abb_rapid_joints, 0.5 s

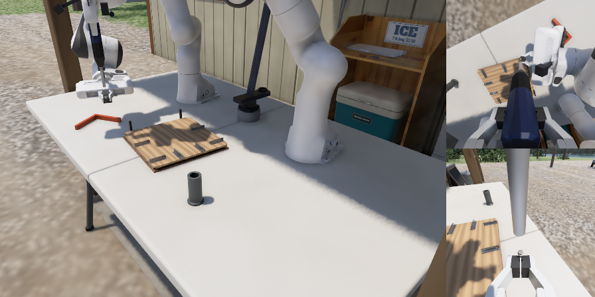R joints -48 24 53 141 101 50 -161, 547 -174 171, 36 90 -25, 93 -37 0, 2. L joints 34 34 21 61 -11 87 30, 550 -162 407, 0 0 -100, -37 -93 0, 33. Camera 945 966 587, -56 -67 -48, -77 64 0
T_ROB_R: MoveAbsJ [-48.0,24.1,53.2,140.9,101.4,49.9,-161.3], vmax, fine, tool0;
T_ROB_R: g_MoveTo 1.7;
T_ROB_L: MoveAbsJ [33.8,33.7,20.6,61.4,-11.2,86.6,29.9], vmax, fine, tool0;
T_ROB_L: g_MoveTo 33.4;

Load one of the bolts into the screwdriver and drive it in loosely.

T_ROB_R: g_MoveTo 0.2;
T_ROB_L: MoveAbsJ [34.3,33.2,19.3,63.9,-10.4,84.5,38.8], vmax, fine, tool0;
T_ROB_L: g_MoveTo 0.0;
